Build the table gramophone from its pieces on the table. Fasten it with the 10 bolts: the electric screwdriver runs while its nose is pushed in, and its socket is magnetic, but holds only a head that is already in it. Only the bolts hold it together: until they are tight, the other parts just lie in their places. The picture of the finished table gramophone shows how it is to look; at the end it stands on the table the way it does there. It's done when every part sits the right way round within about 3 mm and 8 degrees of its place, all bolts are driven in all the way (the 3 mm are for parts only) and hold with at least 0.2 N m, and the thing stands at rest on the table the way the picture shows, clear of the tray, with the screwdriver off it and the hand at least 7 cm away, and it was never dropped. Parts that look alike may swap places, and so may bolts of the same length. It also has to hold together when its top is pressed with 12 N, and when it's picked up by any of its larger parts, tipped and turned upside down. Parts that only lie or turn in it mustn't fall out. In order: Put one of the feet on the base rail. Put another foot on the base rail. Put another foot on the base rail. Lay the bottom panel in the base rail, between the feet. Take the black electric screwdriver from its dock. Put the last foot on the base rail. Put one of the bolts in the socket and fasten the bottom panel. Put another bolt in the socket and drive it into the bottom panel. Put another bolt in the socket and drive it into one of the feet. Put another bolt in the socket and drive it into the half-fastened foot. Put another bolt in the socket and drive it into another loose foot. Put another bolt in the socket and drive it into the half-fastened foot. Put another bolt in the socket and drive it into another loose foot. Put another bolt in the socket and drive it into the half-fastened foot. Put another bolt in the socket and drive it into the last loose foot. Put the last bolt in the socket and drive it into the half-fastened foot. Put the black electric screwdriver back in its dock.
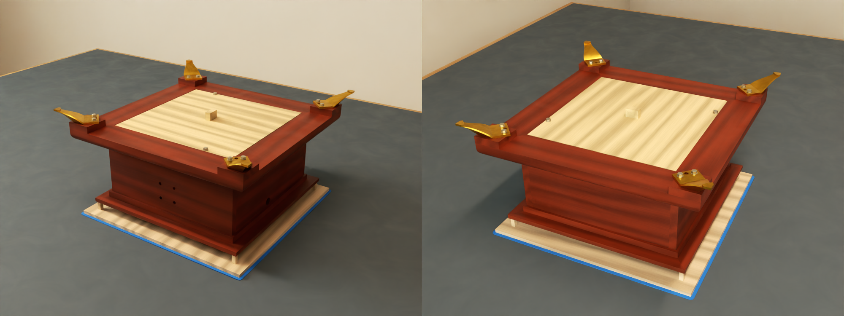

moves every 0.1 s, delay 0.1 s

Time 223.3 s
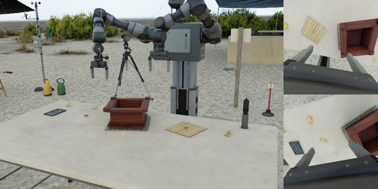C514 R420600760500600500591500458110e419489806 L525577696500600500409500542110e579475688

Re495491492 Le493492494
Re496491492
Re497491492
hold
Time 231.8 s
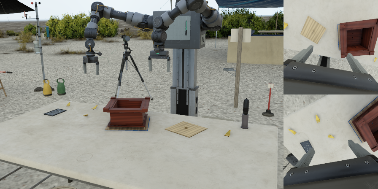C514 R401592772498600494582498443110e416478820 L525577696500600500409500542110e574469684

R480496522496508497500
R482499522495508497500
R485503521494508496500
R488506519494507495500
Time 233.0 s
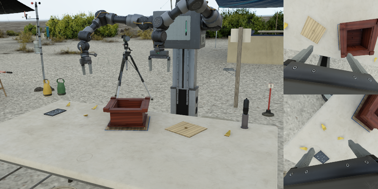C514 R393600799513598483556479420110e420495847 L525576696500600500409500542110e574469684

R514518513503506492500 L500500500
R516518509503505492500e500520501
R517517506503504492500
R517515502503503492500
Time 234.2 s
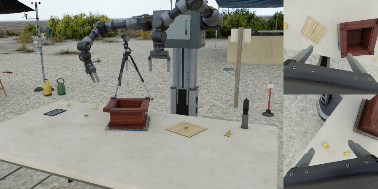C514 R407615801536593495542478412110e417512838 L525577696500600500409500542110e574469684

R463497486505471513500
R459493480503465514500
R467491472500462511500
R482493464496461507500e496497470
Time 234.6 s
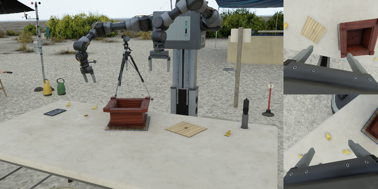C514 R393614795520597511576492435110e414513824 L525576696500600500409500542110e574469684

R493494458493461503500
R498493457491463502500e498490477
R500492459492465502500
R500490463493468502500e498488483
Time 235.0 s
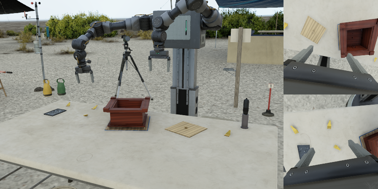C514 R389611779509599509598492482110e413510815 L525576696500600500409500542110e573468684

R500490467494471502500
R499489472495474502500e499488487
R500489476496477502500
R500491480497480502500
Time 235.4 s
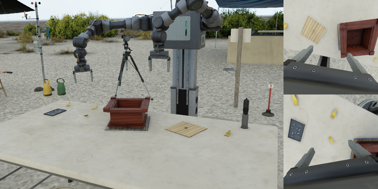C514 R389607766504600504597495522110e412506809 L525577695500600500409500542110e574469684

R500492482497483502500e500491492
R500493486497487502500 Le499499499
R500494490498490501500e500493496
R500495493499493501500
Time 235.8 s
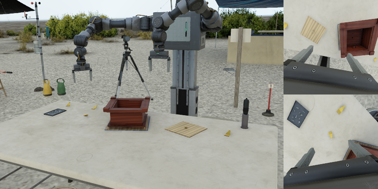C514 R389603760501600500590499543110e412502806 L525576696500600500409500542110e574469684

hold
R500498498
R500500500500500500500
hold
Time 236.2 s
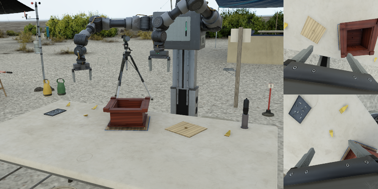C514 R389603759500600500588500548110e412503806 L525577696500600500409500542110e574470684

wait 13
R501502500500500500460 L503501499500498500500
R501509499500500500460e500508499 L509503496500493500500
R501520499500500500460 L519506491500484500500e516505488
R501531499500500500460e501520492 L531510486500475500500
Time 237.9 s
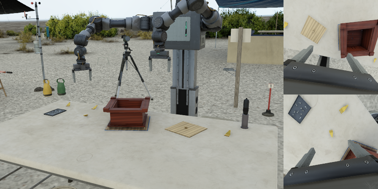C514 R389606758500600500588500547093e412505805 L527578695500600500407500536110e577471682

R502540499500500500460 L540513482500467500500
R503549500500500500471 L547519480500462500500
R502551499 L548517478500461500500
R502554500 L548518477500460500500
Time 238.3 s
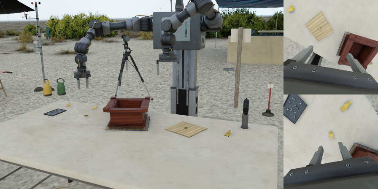C514 R389622758501600500588499547043e414516799 L543583687500600499400500491110e592476672

R501556500 L548518477500459500500
R501555500 L548518478500459500500e550523481
R501552499 L549518478500460500500
R501547499 L550517477500460500500e559531487
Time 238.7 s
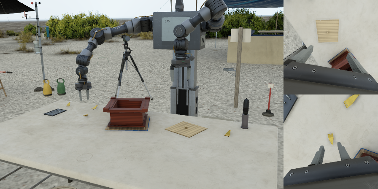C514 R390644758501600500588499547043e419531790 L562590678500600500420500439110e612484664

R501540499 L550517477500460500500
R500533500 L551517477500460500500
R500524500 L549518478500460500500
R500518501 L548519479500460499500e550522504
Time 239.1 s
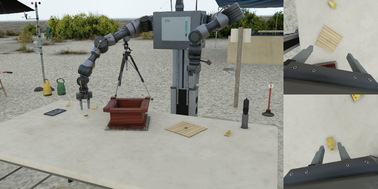C514 R390659758501600500588499547043e426545784 L582597669500600500464500407110e634494662

R500510500 L547518480500460499500e549525507
L547517480500460500500
R499500500 L547516479499460500500
R500500501 L548517479499461500500
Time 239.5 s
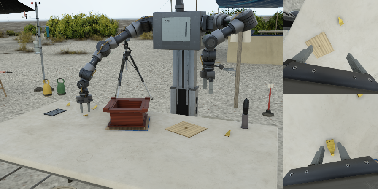C514 R390663757500600500588500547043e427548783 L600604660500600500520500402110e653503666

L547517480500461500500
L545514480500463500500
L538511483500469500500
L528509487500477500500
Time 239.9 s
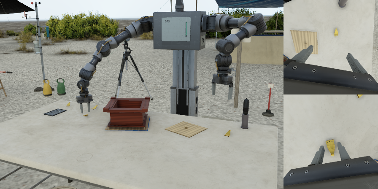C514 R390663758500600500588500547043e427548783 L618610652500600500566500425110e666507671

L517506492500486499500
L507502496499493499500
L502500499
hold
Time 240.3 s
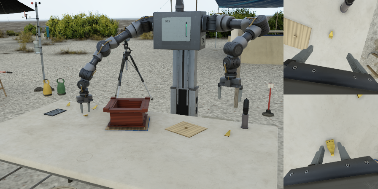C514 R390663758500600500588500547043e427548783 L625613649500600500579500439110e669508672

L500500500500501500500
L500500500
hold
hold
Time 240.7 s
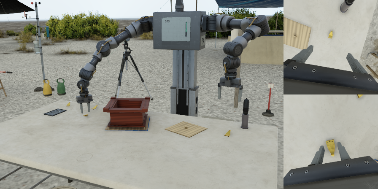C514 R390663758500600500588500547043e427548783 L625613649500600500579500438110e669508672

hold
hold
hold
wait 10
R500505500
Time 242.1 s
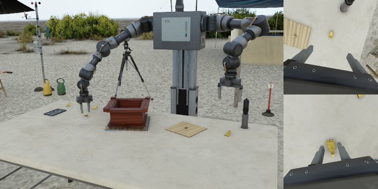C514 R390663758500600500588500547043e427548783 L625613649500600500579500438110e669508672

R500510500
R500513499
R500512499
R500510499
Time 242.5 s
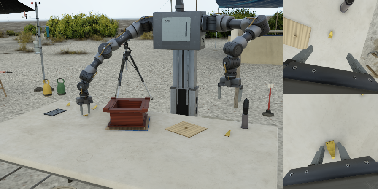C514 R390667757500600500588500548043e432554780 L625613649500600500579500438110e669508672

R500506500
R500503500
hold
hold
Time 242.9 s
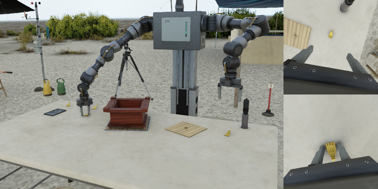C514 R390669757500600500588500547043e434557779 L625613649500600500579500438110e669508672

R500500500500500500460
R500500500500500500460
R500500500500500500460
R500500500500500500470
hold
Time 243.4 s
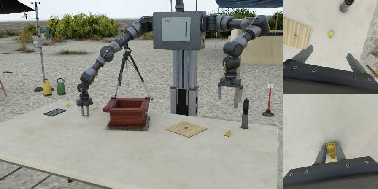C514 R390669757500600500588500547028e434557779 L625613649500600500579500438110e669508672

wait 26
R500496500
R501490500
R500478500500502500500
R500467500500504500500
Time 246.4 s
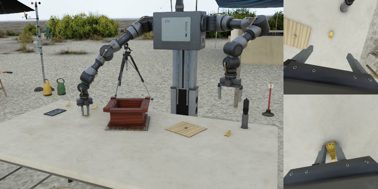C514 R390667757500600500588500547028e429551782 L625613649500600500579500438110e669508672

R501456499500508500500e471452519
R503450496500513500500
R508450490500517500500
R514455482500519499500
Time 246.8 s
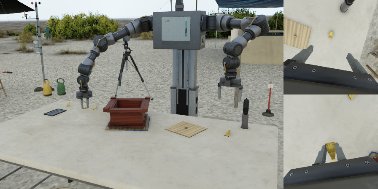C514 R390650756499600500594501535028e419533790 L625612649501600500579500438110e669508672

R521464472500520499500
R526473464500520499500
R530480457500520500500
R530484454500519500500e508496470
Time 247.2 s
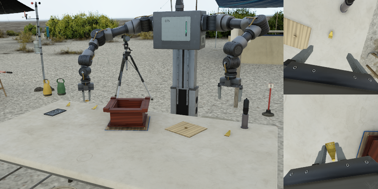C514 R399636745500600499600500509028e418527787 L625612649500600500579500438110e669508672

R531485454500519500500
R532485456500518500500
R532485457500518500500
R531485458500518500500
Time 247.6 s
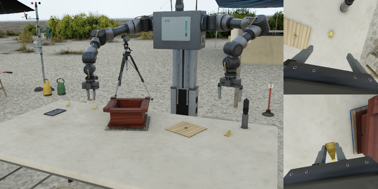C514 R411630726499600500598501483028e422526775 L625613649500600500579500438110e669508672

R532485458500519499500
R532485457500519500500
R532485456500518500500
R531485456499518500500e525496462
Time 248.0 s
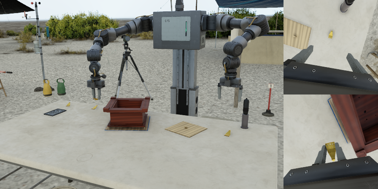C514 R423624709499600500591500458028e430527761 L625613649501600500579500438110e669508672

R531486457499519500500
R531488457499519500500
R527496463500518500500
R521505471500517500500
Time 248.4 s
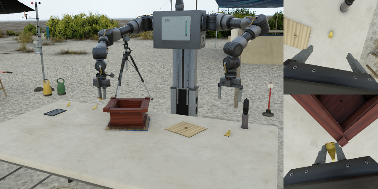C514 R435619692500600499577500436028e442526746 L625613649500600500579500438110e668508672

R513515483500513501500
R506520493499509501500
R501520499499505500500
R499517500
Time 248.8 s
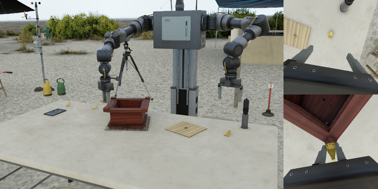C514 R440625686499600499565500424028e450531740 L625613649500600500579500438110e668508672

R499513500
R500508499
R501504500
hold
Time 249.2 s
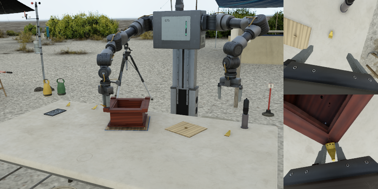C514 R440630686500600499564499424028e453534739 L625613649500600500579500438110e668508672

hold
hold
hold
hold
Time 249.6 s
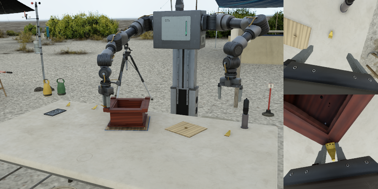C514 R440630686499600499565499424028e453534739 L625612649500600500579500438110e668508672

hold
hold
hold
hold
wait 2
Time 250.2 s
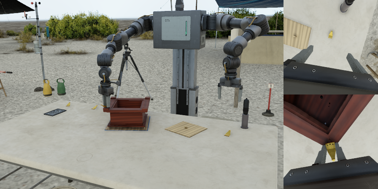C514 R440630686499600499565500424028e453534739 L625613649500600500579500438110e668508672

hold
R500500500
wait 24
R500501500
R499503500501500501500
R499504500
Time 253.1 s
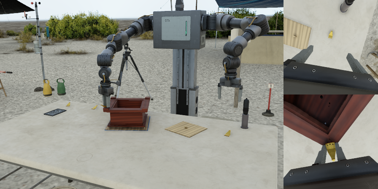C514 R440630686499600499565500424028e454534739 L625613649500600500579500438110e668508672

R500503500e500501499
R500502500
R500502500
hold
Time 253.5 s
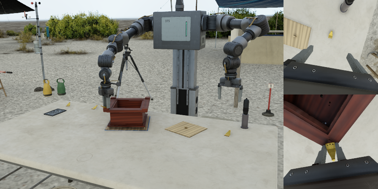C514 R439632686498600500565501424028e454535738 L625613649500600500579500438110e669508672

R500502500
hold
hold
hold
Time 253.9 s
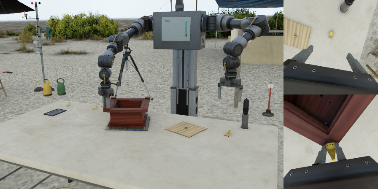C514 R439632686499600500565501424028e454535738 L625613649500600500579500438110e669508672

hold
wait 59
R500502500499500500515
hold
hold
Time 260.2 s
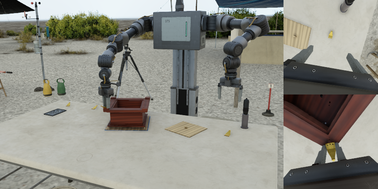C514 R439632686499600499565500424032e453535739 L625613649500600500579500438110e669508672

hold
R499500501
R499495501
R499488501
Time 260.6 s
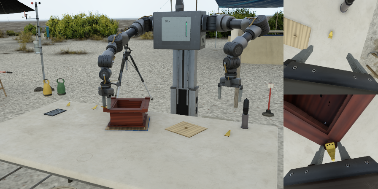C514 R440631686499600499565500424043e453535739 L625613649500600500579500438110e669508672

R499476501
R499468504
R497466512500499500500
R493472523501498500500
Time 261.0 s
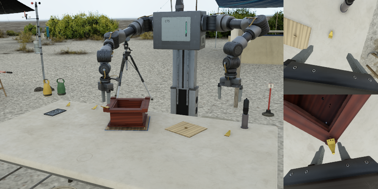C514 R439621687498600499565500424043e444528744 L625613649500600500579500438110e669508672

R487485535501498500500
R483498543501498499500
R481506550500497499500
R481508551500497499500e468500547
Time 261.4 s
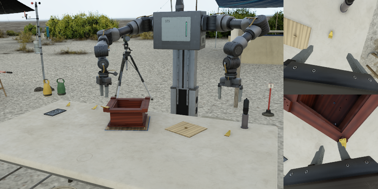C514 R433618703498600499567501426043e430526760 L625613649500600500579500438110e669508672

R481509552
R480509552501498500500
R479509552500498500500
R479509552500497499500
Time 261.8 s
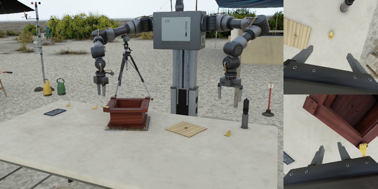C514 R426621724498600500570501428043e421527778 L625613649500600500579500438110e669508672

R479510552500497499500
R480510552
R481510551500498500500
R481510551500498500500
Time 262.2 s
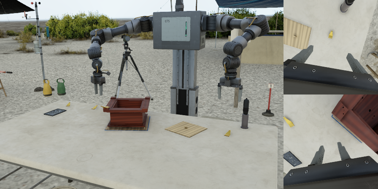C514 R418625744499600499572500431043e416526798 L624612649500600500579500438110e669508672

R480511552501497500500e494492542
R479511552
R479512553500498499500
R480512553500498499500
